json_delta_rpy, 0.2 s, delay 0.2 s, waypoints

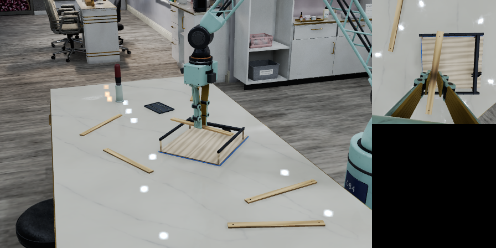R 636 -341 143, 1 1 -100, -80 -60 -1, 21. Base. Camera 1134 1190 786, -25 -89 -38, -96 28 -1

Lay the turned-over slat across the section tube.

{"arm": {"position": {"x": -56.9, "y": -78.0, "z": -3.3}, "rotation": {"roll": -0.7, "pitch": 0.7, "yaw": 2.5}, "grip": 0.05}}
